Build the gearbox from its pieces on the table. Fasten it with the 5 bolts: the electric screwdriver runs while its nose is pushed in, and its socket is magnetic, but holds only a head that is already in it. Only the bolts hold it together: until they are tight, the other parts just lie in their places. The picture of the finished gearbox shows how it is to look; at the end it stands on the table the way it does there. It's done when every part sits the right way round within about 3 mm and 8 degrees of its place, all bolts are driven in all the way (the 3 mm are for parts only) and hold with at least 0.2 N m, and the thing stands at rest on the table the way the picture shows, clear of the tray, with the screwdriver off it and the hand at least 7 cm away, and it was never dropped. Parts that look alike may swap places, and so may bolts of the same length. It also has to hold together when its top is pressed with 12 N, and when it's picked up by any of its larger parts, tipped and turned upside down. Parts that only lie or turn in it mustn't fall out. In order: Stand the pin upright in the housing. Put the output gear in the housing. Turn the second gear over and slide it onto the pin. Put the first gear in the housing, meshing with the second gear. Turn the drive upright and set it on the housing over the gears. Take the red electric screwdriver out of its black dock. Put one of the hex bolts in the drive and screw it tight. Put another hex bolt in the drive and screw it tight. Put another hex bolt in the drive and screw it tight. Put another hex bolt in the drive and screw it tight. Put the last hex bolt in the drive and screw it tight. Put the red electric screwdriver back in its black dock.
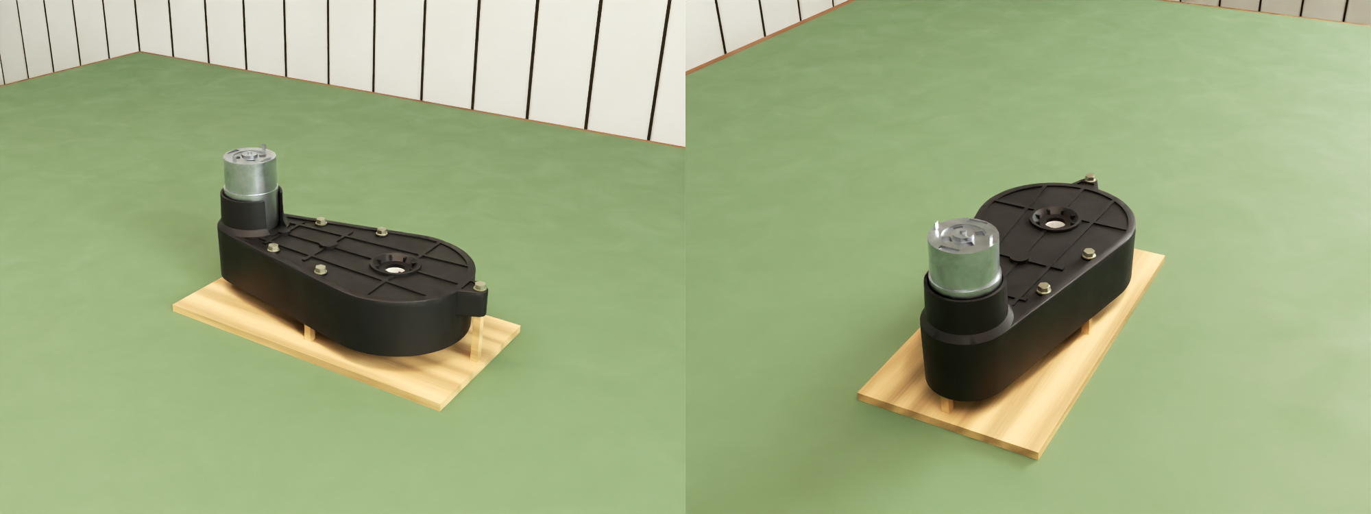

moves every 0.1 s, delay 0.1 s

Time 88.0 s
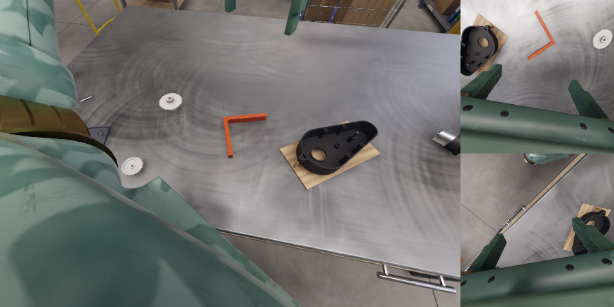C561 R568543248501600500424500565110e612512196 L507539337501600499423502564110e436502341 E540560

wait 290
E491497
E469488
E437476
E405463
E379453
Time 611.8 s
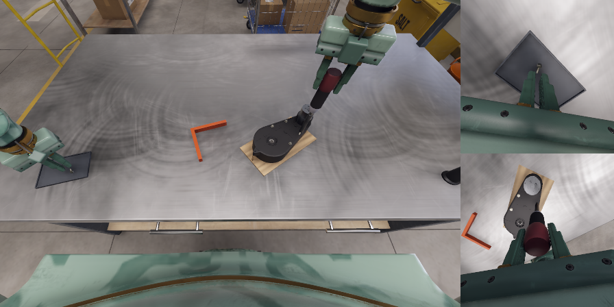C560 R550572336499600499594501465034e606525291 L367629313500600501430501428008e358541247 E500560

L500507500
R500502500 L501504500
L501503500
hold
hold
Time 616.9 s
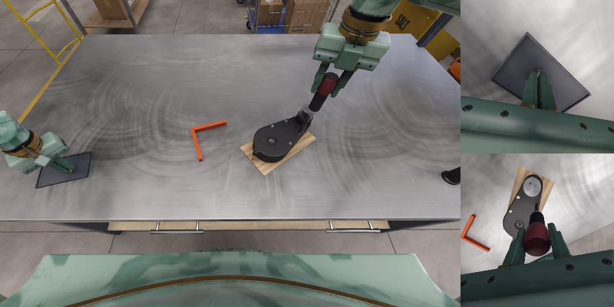C560 R550575336499600500594500465034e607527291 L367632313500600501429501430003e358542249 E500560

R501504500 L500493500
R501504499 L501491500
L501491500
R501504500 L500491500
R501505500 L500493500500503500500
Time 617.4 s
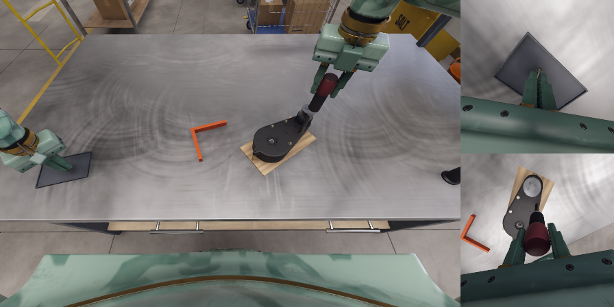C560 R550575336499600500594500465034e607527291 L367629313500600501428501430003e358541248 E500560

L500496500500513500500
L500499500500525500500
R500504500 L500500500500536500500
R500505500 L500500500500542500500
L501500500500545500500
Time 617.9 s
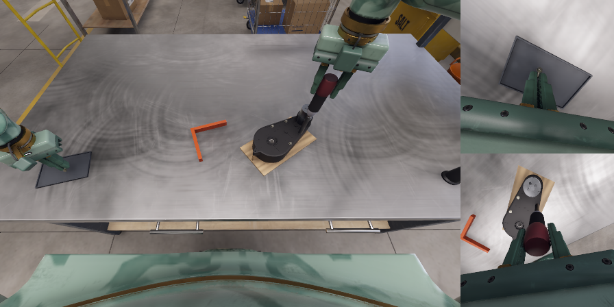C560 R550576337499600500594500465034e607527291 L367627313501600502409501460003e358541247 E500560

L501500500500546500500
L500499501500546500500
R501505499 L500499501500546500500
L500500500500546500500
L500500500500546500500
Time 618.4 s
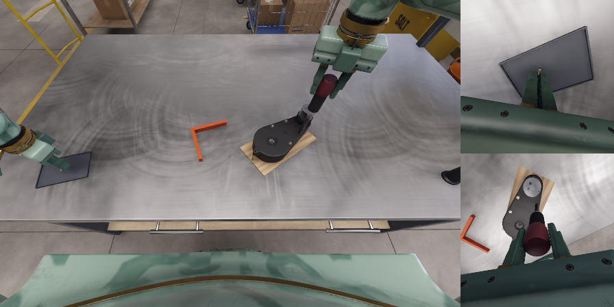C560 R550576337500600500594500465034e607528291 L367627313502600501410501544003e358541247 E500560

L500500500500546501500
R500505500 L500499500500546501500
L501499500500546500500
L501500500500544500500
L500499501500538500500
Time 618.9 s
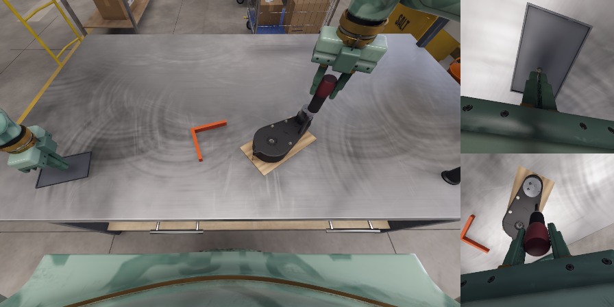C560 R550576337500600500594500465034e607528291 L367627313501600500477500597003e358542247 E500560

R501505500 L502499500500529500500
L507500500501517499500
L514499500503510498500
L522498501504509496500
L528497502505510495500
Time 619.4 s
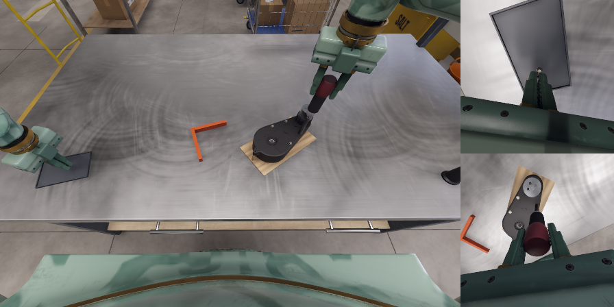C560 R550576337500600500594500465034e607528291 L371627313503600502525497597003e358541246 E500560

L534496502507512495500
R501505499 L539496502508514494500
L541497502508515494500
L542497501509515495500
R500505500 L542497501510515495500
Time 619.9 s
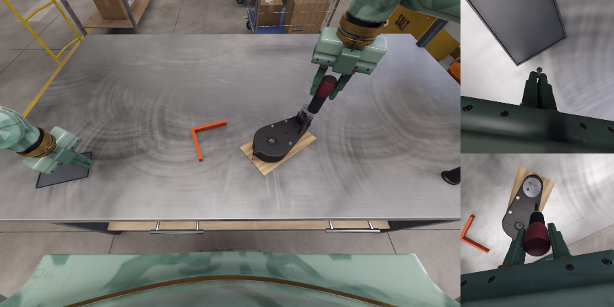C560 R550577337499600500594501465034e607528291 L390625314514598513546482587003e357541245 E500560

L541496502510515495500e500499504
L540496503510515496500
L541496503511515496500
L542497502511515497500
L542496502512514497500
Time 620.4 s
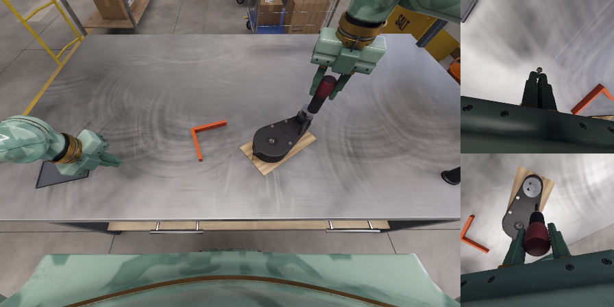C560 R550577337500600500594500466034e607528291 L412624315527593526567463565003e358542247 E500560

L542495502512514497500
L542495502513514498500
L542495503513513498500e506508518
L542495503513513498500
L542494503514513499500
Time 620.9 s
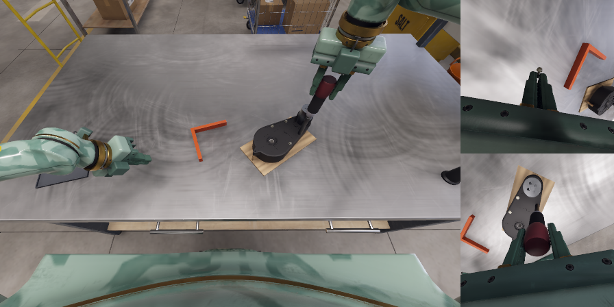C560 R550577337500600500594500465034e607528291 L436621316539584538578448534003e360546255 E500560

L542494501514512500500
L541494501514511500500
L540495501514511500500
L541496501515511500500
L542496501516511500500
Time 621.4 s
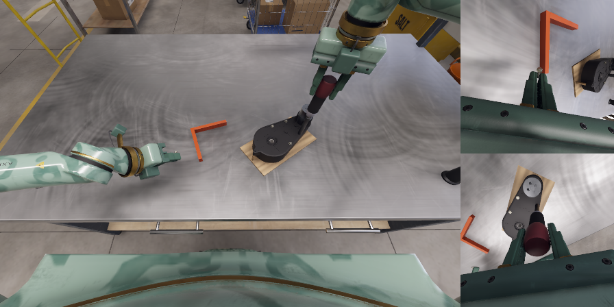C560 R550577337500600500594500465034e607528291 L459618317549573548582443501003e366556266 E500560

L542495502516510501500
L541495502516510502500
L541494502516509502500
L541493503516509502500
L540493502516509502500
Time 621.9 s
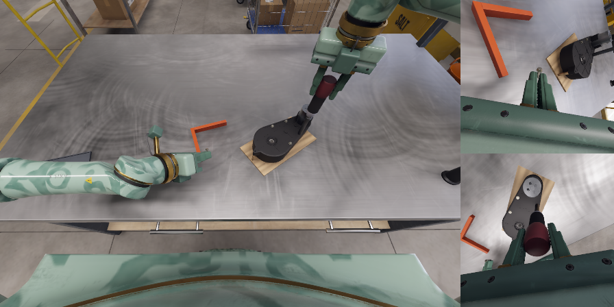C560 R550577337500600500594500465034e607528291 L482616318558558557581450468003e379570276 E500560

L539495502517508502500
L540495501517507503500e532519514
L540495501517506503500
L539495501517506503500
L538495501517506503500
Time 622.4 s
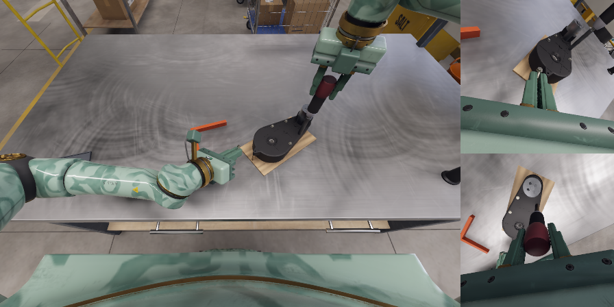C560 R550577337500600500594500465034e607528291 L504612319565541564576469443003e396581284 E500560

L538495502517505503500
L537497503516504503500e535508510
L534500504514503503500
L529503506511503503500
L522506507507502502500
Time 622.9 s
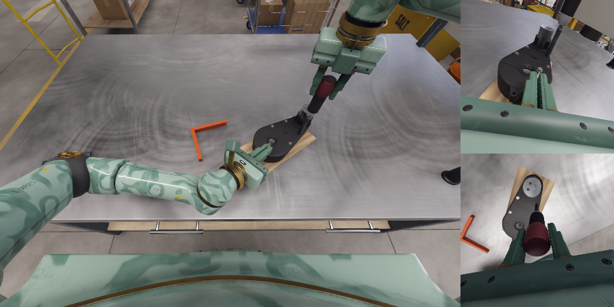C560 R550577337500600500594500465034e607528291 L525610320569524568572492431003e415587289 E500560

L516507508504501501500
L510507507
L505506505
L501504503
hold
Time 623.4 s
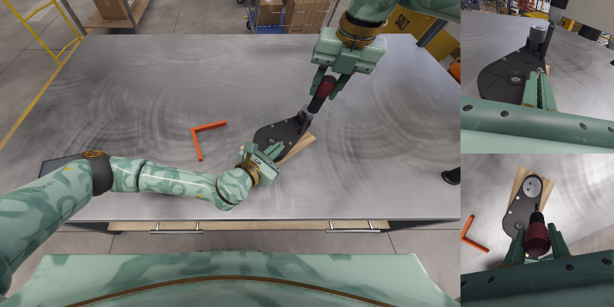C560 R550577337500600500594500465034e607528291 L533613324570520569570499429003e423588290 E500560

hold
hold
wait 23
L500502500
L500504500
R501503500 L500504500
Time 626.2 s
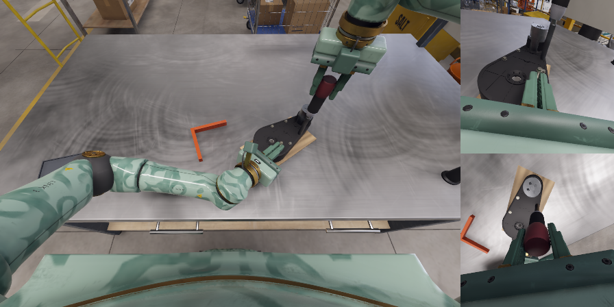C560 R550577337500600500594500465034e607528291 L533614324570521569570499429003e423588290 E500560

R500501499
R500497499 L500501500
R500493500
R500488500
R499479500
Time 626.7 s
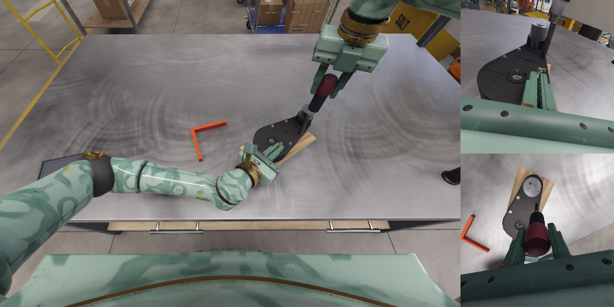C560 R550575336499600500594500465034e607527291 L533615324570520569570499429003e423588289 E500560

R497476500 L500499499
R494476501 L500496499
R488476500 L500492500
R482477497 L500491500
R476481490 L500492499
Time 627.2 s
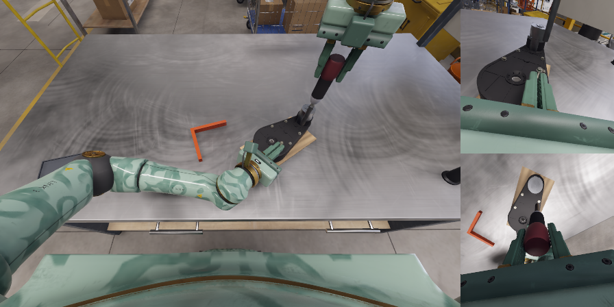C560 R547563337500600499594500465034e603520292 L533613324570521569570499429003e423588290 E500560

R474487483 L500493499
R476494477
R480499474 L500498500
R485502475
R490504479
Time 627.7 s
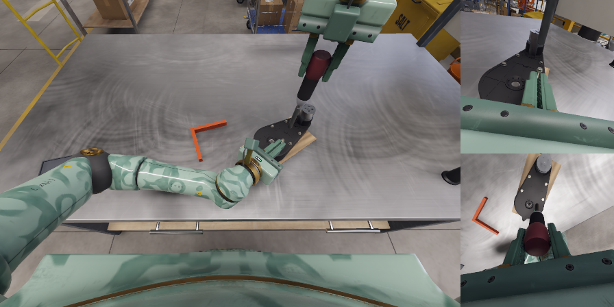C560 R534558327500600500594500465034e598518295 L533611324570521569570499429003e423587290 E500560

R495505485 L500500499
R497504492
R499502497499500500500
hold
hold
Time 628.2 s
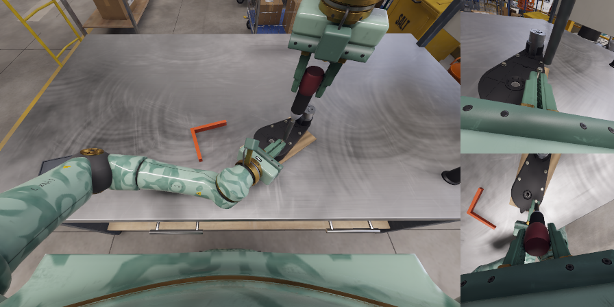C560 R531561321500600499594500465034e598520296 L533611324570521569570499429003e423587290 E500560

R500499499
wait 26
R500499500
R500501503
R500503506
R500504505
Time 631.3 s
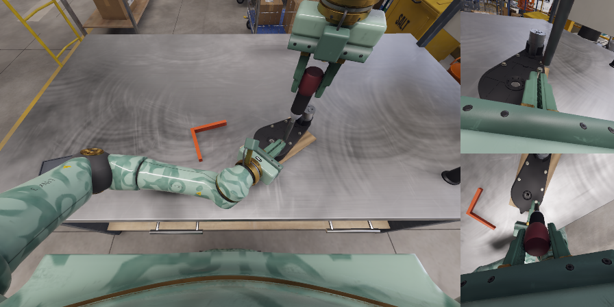C560 R532561322500600499594500466034e598520296 L533611324570521569570499429003e423587290 E500560

R500505503
R500504501
R500502500
R500502499
R500503499
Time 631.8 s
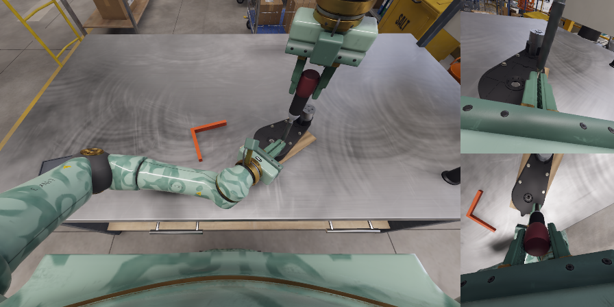C560 R532564323500600499594500466034e598521297 L533611324570521569570499429003e423587290 E500560

R500503499
R500503499
R499503500
R499504500 L500498500501500499500
R499503500500500501500 L501498499503500498500
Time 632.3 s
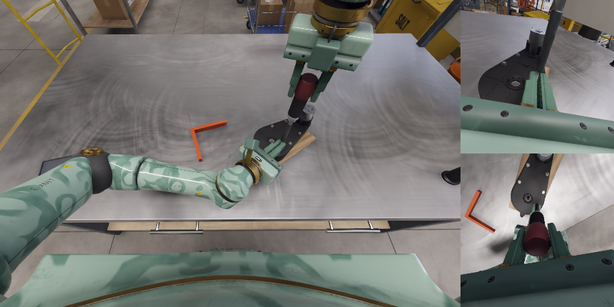C560 R531566323500600499594499465034e598522297 L533611324569521569571499429003e423587290 E500560

R500503499 L501497499504500496500
R500503499 L501497500506500494500
R499503499 L501497501507500494500
R499503499 L501497500507500494500
R499503499 L501497500506500494500
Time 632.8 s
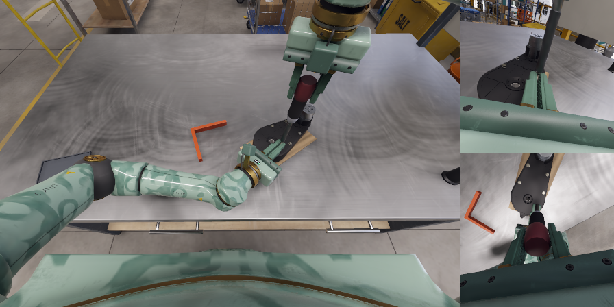C560 R532567323500600499594499465034e598523297 L533611324570510570571500429003e423590288 E500560

L501497499504500495500
R499502499 L501497499503500496500
hold
hold
R500500500 L500498499501500500500
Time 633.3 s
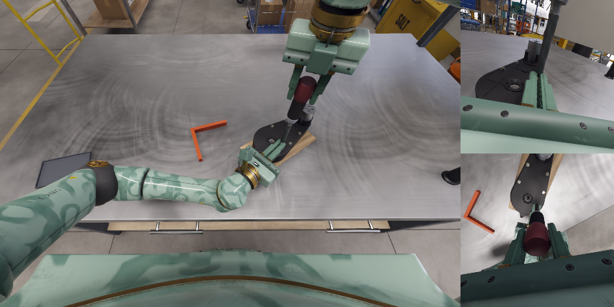C560 R532567323500600499594499466034e598523297 L533611324571502570570499429004e424592286 E500560

R499499500
R499499500 L500497500
R499499499
R500499499
hold
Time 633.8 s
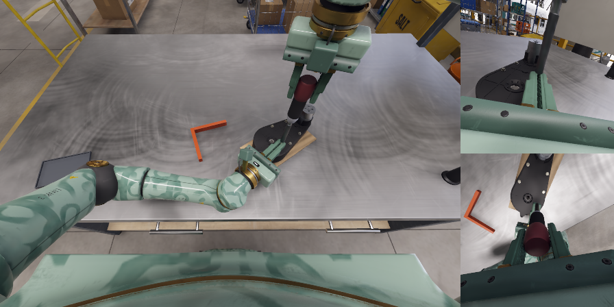C560 R531567323500600499594499465034e598523297 L533611325571502571571499429003e424592286 E500560

hold
L500499499
hold
R499500500
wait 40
L500499499500500500514
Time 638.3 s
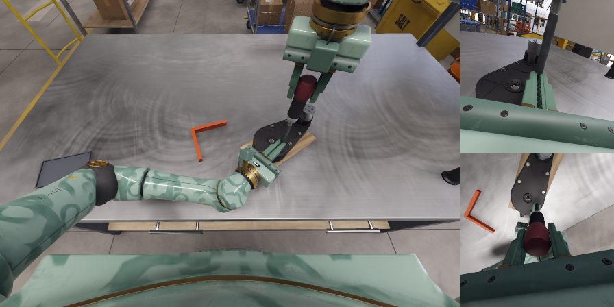C560 R531567323500600498594499466034e598523297 L533611324571502571571499429003e424592286 E500560

L500499499500500500510
hold
R500497499 L498499498
R500494499 L495499495
R499491499 L492500491
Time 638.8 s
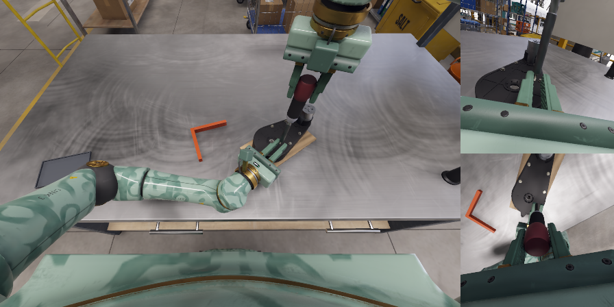C560 R531566323499600499594500466034e598523297 L533610324571502571571499429013e423592286 E500560

R496488498 L489500488
R491489498 L486498485
R485492497 L484496484
R478497496 L485496484
R474502495 L487495485
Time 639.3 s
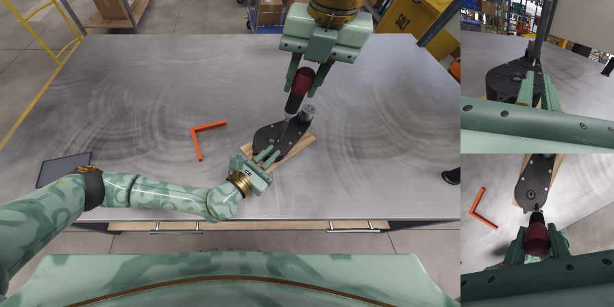C560 R528562323499600499594500465034e595520298 L527610317571502571571499429013e417593283 E500560

R474508495 L489495488e490498498
R476512496 L492495492
R481513496 L495496496
R487511497501500501500
R494509498
